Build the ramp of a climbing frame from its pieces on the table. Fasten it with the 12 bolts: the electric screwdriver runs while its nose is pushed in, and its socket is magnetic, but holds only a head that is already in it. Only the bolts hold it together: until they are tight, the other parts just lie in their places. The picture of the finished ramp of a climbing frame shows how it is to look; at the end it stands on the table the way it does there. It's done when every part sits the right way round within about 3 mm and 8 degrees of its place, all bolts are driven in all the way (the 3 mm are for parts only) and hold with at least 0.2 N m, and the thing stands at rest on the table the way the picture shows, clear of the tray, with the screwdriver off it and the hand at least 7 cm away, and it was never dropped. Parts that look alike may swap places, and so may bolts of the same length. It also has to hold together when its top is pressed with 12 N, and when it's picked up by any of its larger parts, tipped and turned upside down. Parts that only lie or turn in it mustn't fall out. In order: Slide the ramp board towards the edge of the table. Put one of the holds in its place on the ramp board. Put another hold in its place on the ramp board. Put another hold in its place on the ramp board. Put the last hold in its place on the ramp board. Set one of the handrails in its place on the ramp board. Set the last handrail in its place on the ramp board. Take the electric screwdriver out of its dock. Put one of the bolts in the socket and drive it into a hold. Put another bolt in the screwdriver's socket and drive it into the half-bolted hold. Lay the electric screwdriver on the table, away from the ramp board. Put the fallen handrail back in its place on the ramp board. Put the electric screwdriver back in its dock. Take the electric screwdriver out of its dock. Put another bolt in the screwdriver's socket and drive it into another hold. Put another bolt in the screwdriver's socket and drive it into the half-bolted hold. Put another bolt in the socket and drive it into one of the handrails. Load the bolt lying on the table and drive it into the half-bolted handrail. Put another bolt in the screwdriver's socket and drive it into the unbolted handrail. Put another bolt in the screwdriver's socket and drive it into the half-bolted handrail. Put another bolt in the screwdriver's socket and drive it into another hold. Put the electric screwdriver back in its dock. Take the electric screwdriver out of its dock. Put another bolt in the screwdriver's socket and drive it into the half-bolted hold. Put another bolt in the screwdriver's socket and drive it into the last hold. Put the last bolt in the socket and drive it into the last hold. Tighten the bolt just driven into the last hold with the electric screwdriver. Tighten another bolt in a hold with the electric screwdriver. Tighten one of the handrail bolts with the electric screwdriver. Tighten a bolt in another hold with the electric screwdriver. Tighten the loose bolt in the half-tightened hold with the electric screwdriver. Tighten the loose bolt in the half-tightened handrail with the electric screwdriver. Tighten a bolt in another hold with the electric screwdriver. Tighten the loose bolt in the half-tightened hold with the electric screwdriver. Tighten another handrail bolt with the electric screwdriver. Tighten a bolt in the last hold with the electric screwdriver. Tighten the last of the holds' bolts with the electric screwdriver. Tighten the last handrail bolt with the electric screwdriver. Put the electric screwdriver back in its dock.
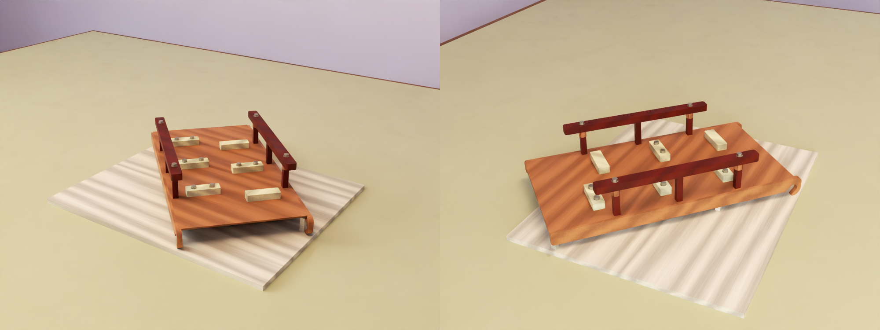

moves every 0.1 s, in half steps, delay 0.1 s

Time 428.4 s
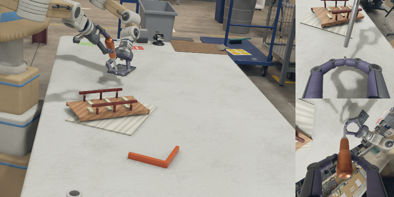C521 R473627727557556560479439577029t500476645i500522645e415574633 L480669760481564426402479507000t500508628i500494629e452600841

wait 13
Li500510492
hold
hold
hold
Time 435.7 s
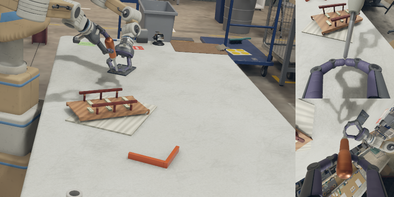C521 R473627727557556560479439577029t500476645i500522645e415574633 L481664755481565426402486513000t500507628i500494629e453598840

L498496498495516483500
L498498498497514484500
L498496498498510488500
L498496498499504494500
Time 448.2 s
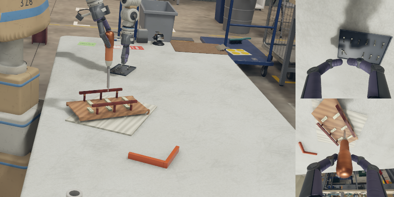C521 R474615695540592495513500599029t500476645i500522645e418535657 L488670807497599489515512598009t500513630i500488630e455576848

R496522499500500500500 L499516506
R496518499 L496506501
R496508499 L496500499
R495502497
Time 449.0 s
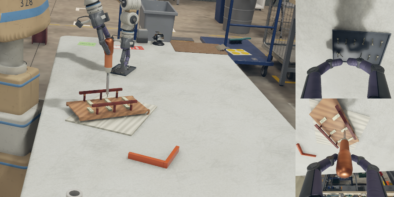C521 R474622695539592495512500599029t500476645i500522645e420539657 L488674809498600493522507597009t500513630i500488630e456577847

hold
hold
hold
hold
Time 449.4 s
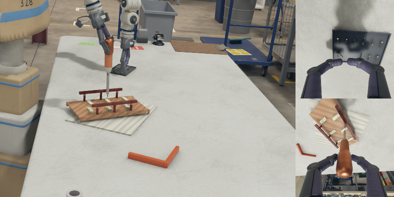C521 R474622695539592495512500599029t500476645i500522645e420539657 L488674809498600493522507597009t500513630i500488630e456577847

hold
hold
hold
hold
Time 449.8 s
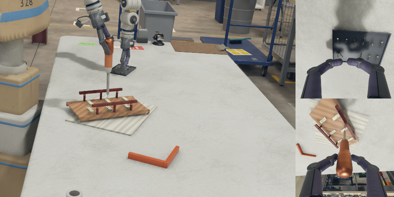C521 R474622695539592495512500599029t500476645i500522645e420539657 L488674809498600493522507597009t500513630i500488630e456577847

hold
hold
hold
hold
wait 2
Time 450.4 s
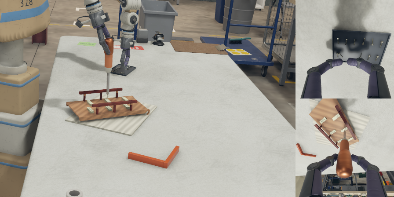C521 R474622695539592495512500599029t500476645i500522645e420539657 L488674809498600493522507597009t500513630i500488630e456577847

hold
hold
hold
hold
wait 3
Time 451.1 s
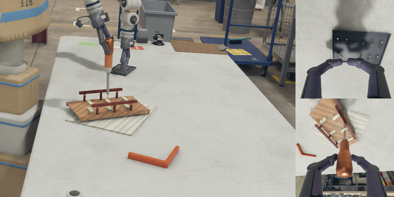C521 R474622695539592495512500599029t500476645i500522645e420539657 L488674809498600493522507597009t500513630i500488630e456577847

hold
hold
hold
hold
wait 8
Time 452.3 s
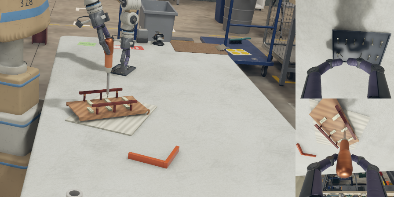C521 R474622695539592495512500599029t500476645i500522645e420539657 L488674809498600493522507597009t500513630i500488630e456577847

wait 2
R496498501
R494502501
R494506501
R496506499
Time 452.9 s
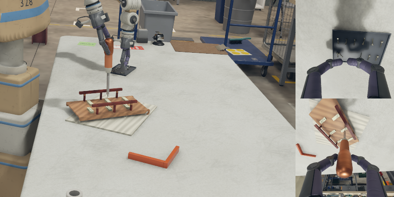C521 R474622696539592495512500599029t500476645i500522645e420539657 L488674809498600493522507597009t500513630i500488630e456577847

R496502499
R496500499
R496500499
R496500499
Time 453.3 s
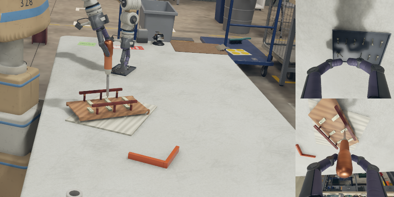C521 R474624696539592495512500599029t500476645i500522645e421540657 L488674809498600493522507597009t500513630i500488630e456577847

hold
hold
hold
hold
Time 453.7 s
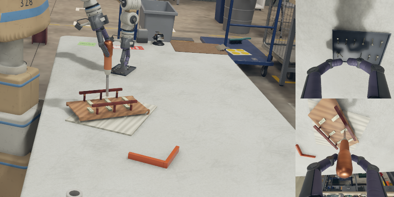C521 R474624696539592495512500599029t500476645i500522645e421540657 L488674809498600493522507597009t500513630i500488630e456577847

hold
hold
hold
hold
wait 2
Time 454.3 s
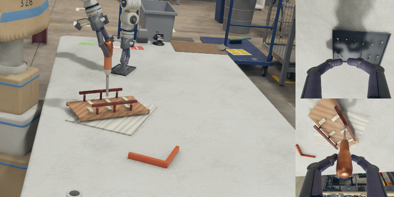C521 R474624696539592495512500599029t500476645i500522645e421540657 L488674809498600493522507597009t500513630i500488630e456577847

hold
R498498498
hold
hold
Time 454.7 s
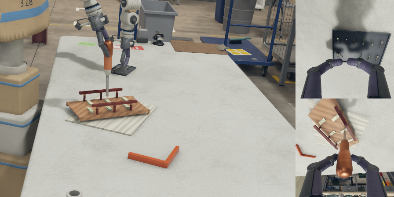C521 R474624696539592495512500599029t500476645i500522645e421540657 L488674809498600493522507597009t500513630i500488630e456577847

hold
hold
hold
hold
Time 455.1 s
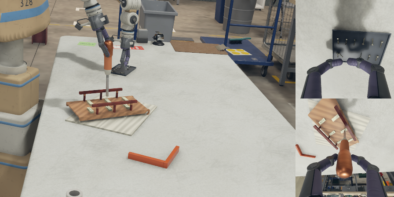C521 R474624696539592495512500599029t500476645i500522645e421540657 L488674809498600493522507597009t500513630i500488630e456577847

hold
hold
hold
hold
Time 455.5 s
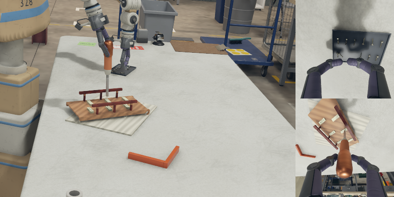C521 R474624696539592495512500599029t500476645i500522645e421540657 L488674809498600493522507597009t500513630i500488630e456577847

hold
hold
hold
hold
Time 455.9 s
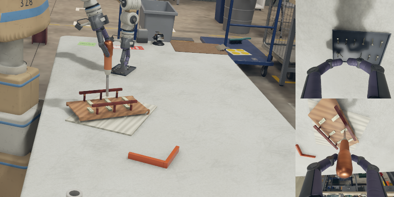C521 R474624696539592495512500599029t500476645i500522645e421540657 L488674809498600493522507597009t500513630i500488630e456577847

hold
hold
hold
hold
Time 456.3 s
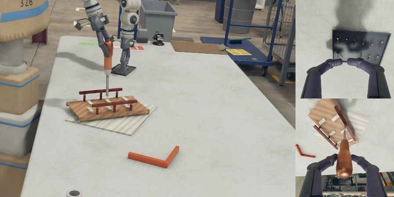C521 R474624696539592495512500599029t500476645i500522645e421540657 L488674809498600493522507597009t500513630i500488630e456577847

hold
hold
hold
hold
hold
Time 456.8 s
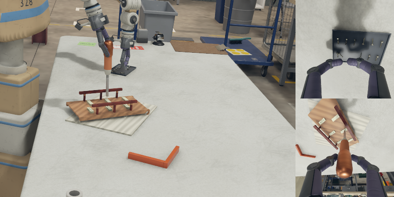C521 R474624696539592495512500599029t500476645i500522645e421540657 L488674809498600493522507597009t500513630i500488630e456577847

hold
hold
hold
hold
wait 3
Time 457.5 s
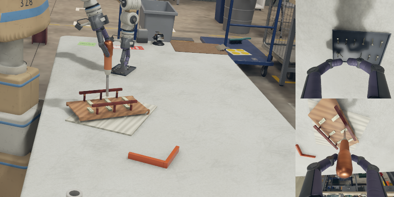C521 R474624696539592495512500599029t500476645i500522645e421540657 L488674809498600493522507597009t500513630i500488630e456577847

hold
hold
hold
hold
hold
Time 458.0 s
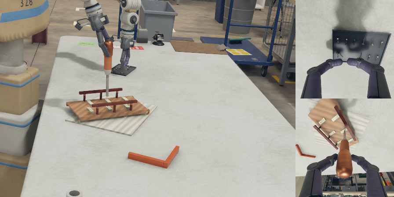C521 R474624696539592495512500599029t500476645i500522645e421540657 L488674809498600493522507597009t500513630i500488630e456577847

hold
hold
R496494499
R496492499
R498490498
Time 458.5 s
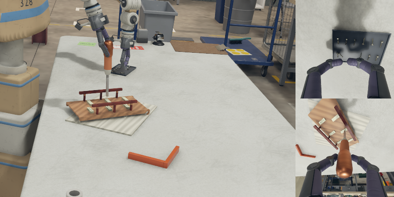C521 R474624696539592495512500599029t500476645i500522645e421540657 L488674809498600493522507597009t500513630i500488630e456577847

R496488501
R493488505
R493490507
R494494503
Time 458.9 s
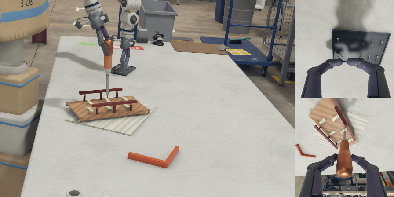C521 R473623696539592495512500599029t500476645i500522645e421539657 L488674809498600493522507597009t500513630i500488630e456577847

hold
hold
hold
hold
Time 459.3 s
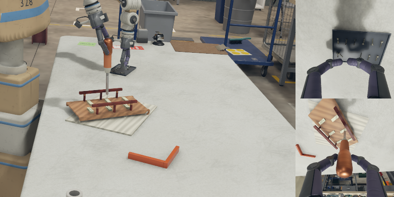C521 R473623697539592495512500599029t500476645i500522645e421539657 L488674809498600493522507597009t500513630i500488630e456577847

hold
hold
hold
hold
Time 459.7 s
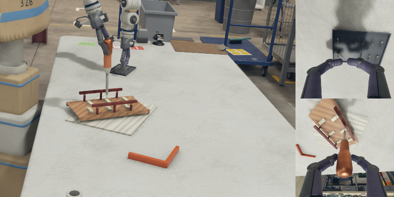C521 R473623697539592495512500599029t500476645i500522645e421539657 L488674809498600493522507597009t500513630i500488630e456577847

hold
hold
hold
hold
